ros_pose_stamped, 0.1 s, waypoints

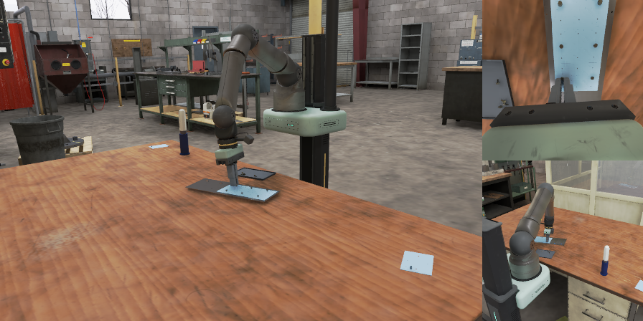R 569 286 784, -5 12 -99, 91 41 1, 5. Base. Camera 1322 1353 1209, -57 -78 -26, -80 60 -3
pose: {position: {x: 0.5688, y: 0.2861, z: 0.7836}, orientation: {x: -0.540, y: -0.839, z: -0.038, w: 0.055}}
gripper: {position: 0.0048}
base: {forward: 0.0000, left: 0.0000, turn_left: 0.000}

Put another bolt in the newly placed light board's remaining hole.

pose: {position: {x: 0.5661, y: 0.2854, z: 0.7806}, orientation: {x: -0.642, y: -0.764, z: -0.045, w: 0.049}}
base: {forward: -0.0001, left: 0.0003, turn_left: 0.000}
